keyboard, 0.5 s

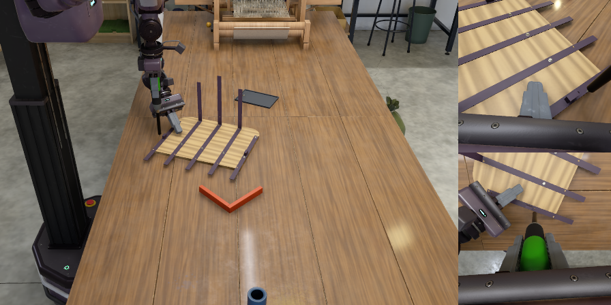R -230 700 1353, -1 100 0, 9 0 -100, 30. L -173 870 1398, 43 61 -66, -84 0 -55, 0. Base. Camera 1655, 0 57 82, 100 0 0

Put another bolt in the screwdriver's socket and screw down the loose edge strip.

R> d6 f7 x30
